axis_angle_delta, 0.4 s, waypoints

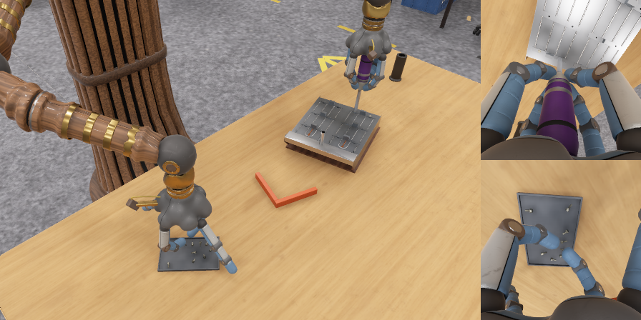R 723 -327 794, -1 0 -100, -13 99 0, 13, tips 0 -16 163, 146 0 158, 0 16 162, -146 0 158. L 708 392 930, 4 -3 -100, -15 -99 2, 20, tips 0 21 177, 24 1 178, 2 -19 177, -16 0 177. Base. Camera 1260 -660 1630, -53 51 -68, 69 72 0

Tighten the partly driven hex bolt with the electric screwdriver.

right position: 0.0 0.0 0.0; rotation: 0.75 0.66 0.06 0.1; gripper: 1.3; thumb: 0.0 0.1 0.0; index: 0.0 0.0 0.0; middle: 0.0 0.0 0.0; ring: 0.0 0.0 -0.1
left position: 0.0 0.0 -0.4; rotation: 0.27 0.96 -0.11 0.4; gripper: 0.5; thumb: 0.3 -1.7 -1.1; index: -3.5 0.8 -2.4; middle: 0.0 2.4 -1.5; ring: 1.9 -0.9 -1.2
base: 0.0 0.0 0.0
